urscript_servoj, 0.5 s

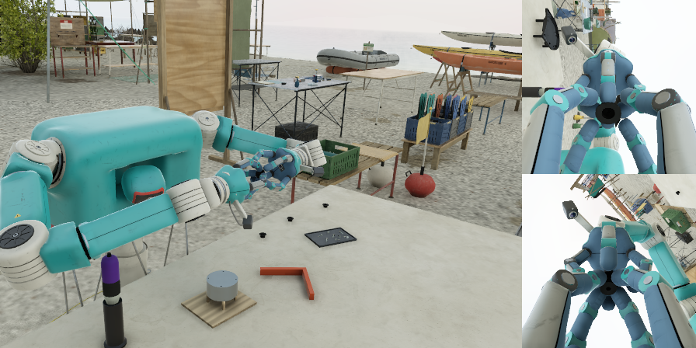R joints 67 44 -48 100 -40 30 32, 470 27 352, 0 100 0, -100 0 0, 12, tips 0 -13 123, 13 0 123, 0 12 123, -13 0 123. L joints 61 52 -42 103 -35 38 -16, 469 42 353, 0 -100 0, 71 0 70, 34, tips 0 24 123, 23 0 123, 0 -24 123, -23 0 123. Torso joints 378. Base. Camera 1049 -732 675, -57 76 -32, 79 61 5
servoj([1.1741, 0.7715, -0.8438, 1.7523, -0.6959, 0.5292, 0.5620]) # right
rq_move(231) # right
set_thumb([0.000, -0.013, 0.123]) # right
set_index([0.013, 0.000, 0.123]) # right
set_middle([0.000, 0.012, 0.123]) # right
set_ring([-0.013, 0.000, 0.123]) # right
servoj([1.0622, 0.9125, -0.7313, 1.7993, -0.6113, 0.6553, -0.2771]) # left
rq_move(186) # left
set_thumb([0.000, 0.024, 0.123]) # left
set_index([0.023, 0.000, 0.123]) # left
set_middle([0.000, -0.024, 0.123]) # left
set_ring([-0.023, 0.000, 0.123]) # left
set_torso([0.378])
set_base([0.000, 0.000, 0.0000])

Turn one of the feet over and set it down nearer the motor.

rq_move(255) # right
set_thumb([0.000, -0.010, 0.121]) # right
set_index([0.007, 0.001, 0.121]) # right
set_middle([-0.001, 0.005, 0.119]) # right
set_ring([-0.007, 0.001, 0.120]) # right
servoj([1.0618, 0.9105, -0.7320, 1.7992, -0.6124, 0.6543, -0.2787]) # left
rq_move(246) # left
set_thumb([0.000, 0.012, 0.120]) # left
set_index([0.010, 0.000, 0.120]) # left
set_middle([0.000, -0.012, 0.120]) # left
set_ring([-0.010, 0.000, 0.119]) # left
